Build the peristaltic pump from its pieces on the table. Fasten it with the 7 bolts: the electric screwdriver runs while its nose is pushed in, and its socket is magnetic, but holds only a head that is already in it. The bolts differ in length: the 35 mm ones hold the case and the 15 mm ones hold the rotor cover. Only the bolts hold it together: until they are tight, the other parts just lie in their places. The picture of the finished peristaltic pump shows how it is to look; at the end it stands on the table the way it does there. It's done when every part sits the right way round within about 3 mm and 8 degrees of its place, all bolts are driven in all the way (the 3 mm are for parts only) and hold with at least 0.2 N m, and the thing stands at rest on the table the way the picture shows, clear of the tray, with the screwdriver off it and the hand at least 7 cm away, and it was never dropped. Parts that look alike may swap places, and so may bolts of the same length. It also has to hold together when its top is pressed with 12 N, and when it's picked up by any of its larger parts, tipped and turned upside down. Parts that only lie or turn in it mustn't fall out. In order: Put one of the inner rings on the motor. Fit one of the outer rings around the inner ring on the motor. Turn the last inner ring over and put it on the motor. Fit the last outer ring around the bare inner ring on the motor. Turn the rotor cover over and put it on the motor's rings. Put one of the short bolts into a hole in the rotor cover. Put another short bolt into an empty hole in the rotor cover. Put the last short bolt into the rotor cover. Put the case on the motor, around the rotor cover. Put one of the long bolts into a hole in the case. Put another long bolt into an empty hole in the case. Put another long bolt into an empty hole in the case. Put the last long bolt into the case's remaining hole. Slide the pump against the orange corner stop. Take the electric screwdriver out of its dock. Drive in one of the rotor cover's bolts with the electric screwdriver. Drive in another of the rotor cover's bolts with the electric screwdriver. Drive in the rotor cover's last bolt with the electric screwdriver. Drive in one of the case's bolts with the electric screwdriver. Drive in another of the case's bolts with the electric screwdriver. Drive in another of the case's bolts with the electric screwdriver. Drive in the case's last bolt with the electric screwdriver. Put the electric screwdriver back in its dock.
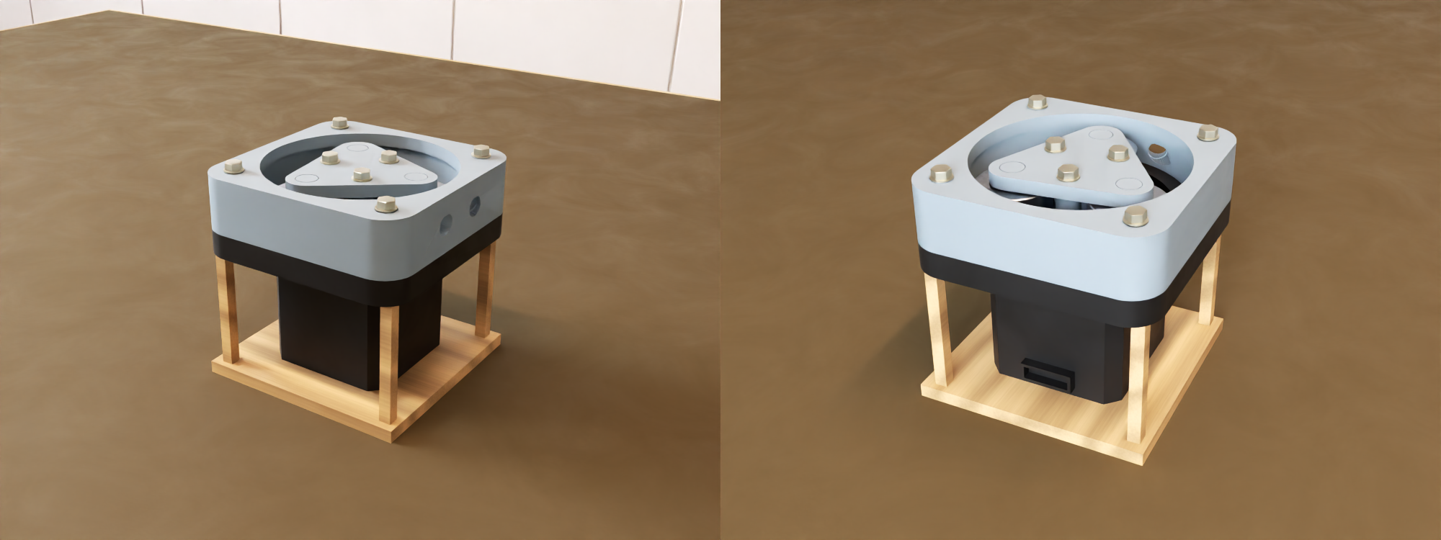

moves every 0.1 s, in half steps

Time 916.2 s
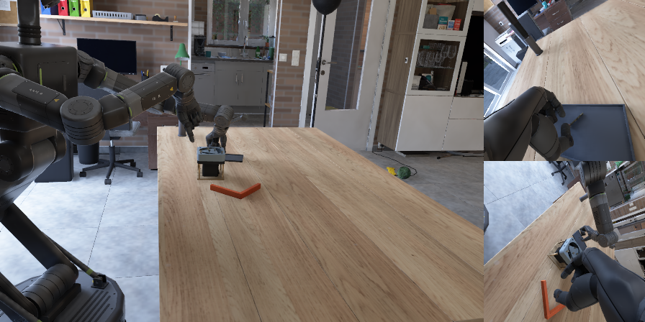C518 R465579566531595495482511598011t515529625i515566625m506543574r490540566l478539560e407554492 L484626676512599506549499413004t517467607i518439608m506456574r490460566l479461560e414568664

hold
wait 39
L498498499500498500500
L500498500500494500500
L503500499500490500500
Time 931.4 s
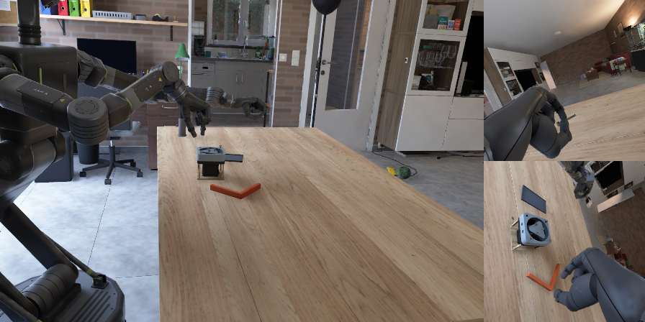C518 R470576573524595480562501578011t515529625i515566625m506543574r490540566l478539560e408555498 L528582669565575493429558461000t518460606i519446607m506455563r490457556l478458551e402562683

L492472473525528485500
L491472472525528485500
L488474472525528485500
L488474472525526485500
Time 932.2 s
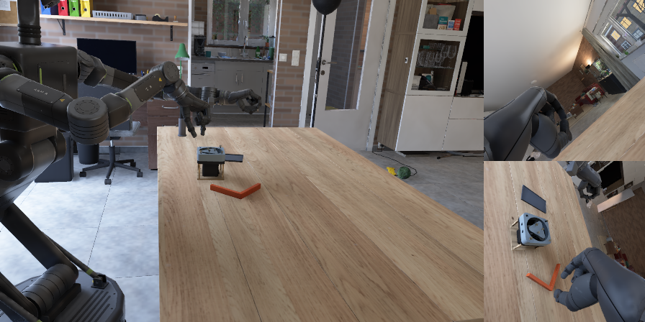C518 R471576573524595480562501578011t515529625i515566625m506543574r490540566l478539560e408555498 L523571658578562490440579515000t518460606i519446607m506455563r490457556l478458551e396561688

L479486471526526484500
L478486472526524484500
L476488471524524483500
L472492471524524483500
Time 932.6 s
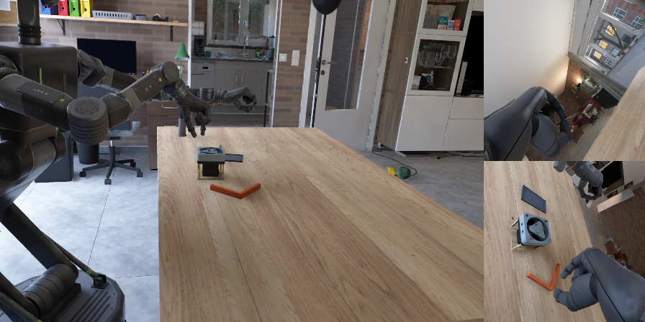C518 R471576573524595480562501578011t515529625i515566625m506543574r490540566l478539560e408555498 L519569652583554486455580539000t518460606i519446607m506455563r490457556l478458551e393563689

L468494468524526483500
L466494469524526483500
L464496471524526483500
L464498471525524481500
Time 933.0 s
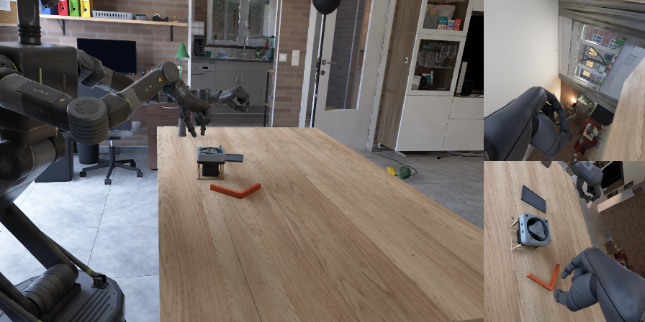C518 R471576573524595480562501578011t515529625i515566625m506543574r490540566l478539560e408555498 L513568646586546479474576560000t518460606i519446607m506455563r490457556l478458551e391565690

L464500471525524481500
L462504471525526481500
L458508473524526483500e487512501
L457510475524524483500
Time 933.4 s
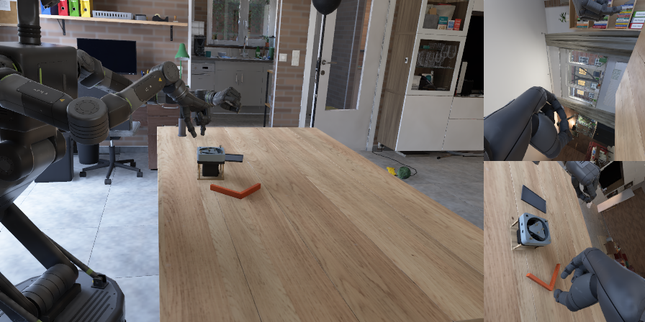C518 R471576573524595480562501578011t515529625i515566625m506543574r490540566l478539560e408555498 L505568640588538471496566575000t518460606i519446607m506455563r490457556l478458551e388567690

L455512474523526482500
L454512475524526480500
L453516477523526482500
L452520479523526482500
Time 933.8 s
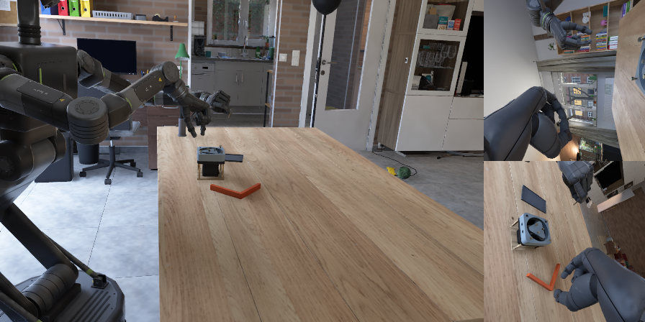C518 R471576573524595480562501578011t515529625i515566625m506543574r490540566l478539560e408555498 L496571635587531461519552583000t518460606i519446607m506455563r490457556l478458551e385568691

L452522479523526482500
L452522479521528480500
L449524482521528480500
L450528485521528480500
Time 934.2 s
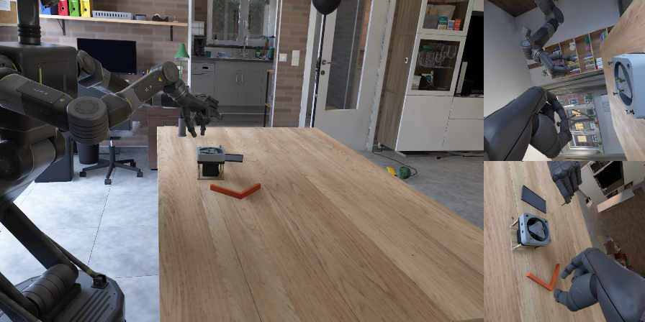C518 R470576573524595480562501578011t515529625i515566625m506543574r490540566l479539560e408555498 L487575631583526450539537584000t518460606i519446607m506455563r490457556l478458551e383569693

L448532488520528482500
L445536491520528482500
L446538490520528482500
L449536486519528484500
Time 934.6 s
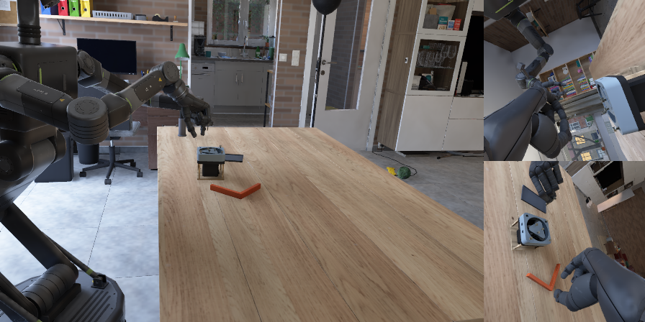C518 R470576573524595480562501578011t515529625i515566625m506543574r490540566l478539560e408555498 L474584628574522437561516577000t518460606i519446607m506455563r490457556l478458551e380569694

L457536485515524486500
L470536484512518489500
L481534485510514492500
L493530485506508495500
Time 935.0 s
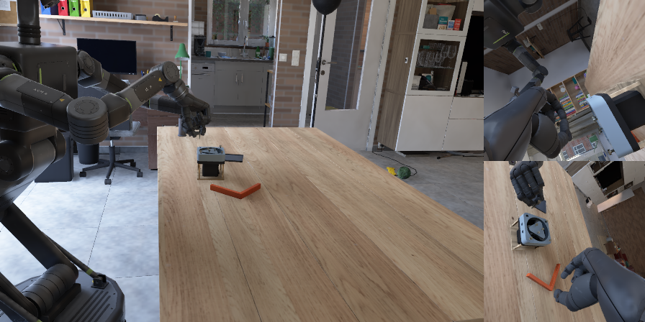C518 R470576573524595480562501578011t515529625i515566625m506543574r490540566l478539560e408555498 L468592625567522429572503569000t518460606i519446607m506455563r490457556l478458551e380570693

L499524487502504497500
L501516491
L502506494
L501500496502500501500
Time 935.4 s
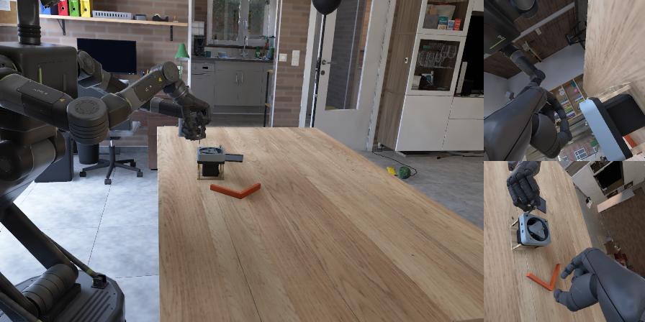C518 R471576573524595480562501578011t515529625i515566625m506543574r490540566l478539560e408555498 L468596623566522428574501567000t518460606i519446607m506455563r490457556l478458551e381572691

hold
hold
hold
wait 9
Li500505497
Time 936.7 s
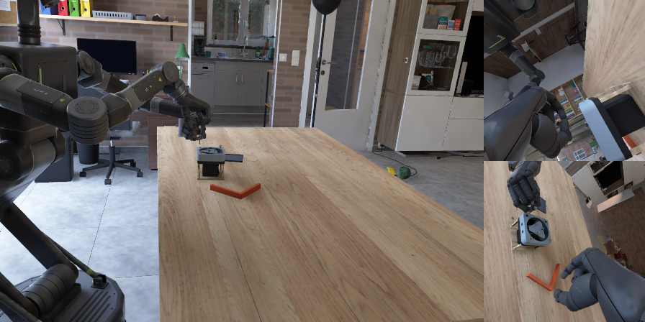C518 R471576573524595480562501578011t515529625i515566625m506543574r490540566l478539560e408555498 L468596623566522428574501567000t518460606i519446607m506455563r490457556l478458551e382572691

hold
hold
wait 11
Lt500496498
hold
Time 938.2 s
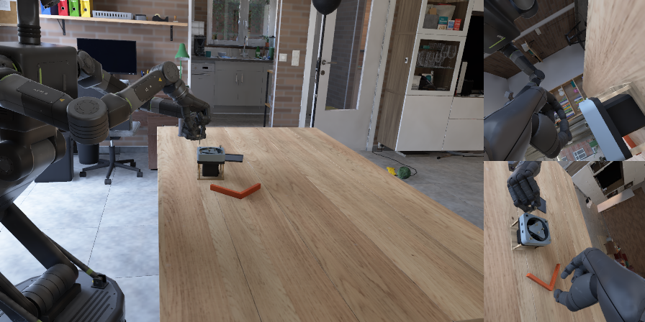C518 R471576573524595480562501578011t515529625i515566625m506543574r490540566l478539560e408555498 L468596623566522428574501567000t518460606i519446607m506455563r490457556l478458551e382572691

Li501505497
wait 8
L498498499
L500502500
L500506500
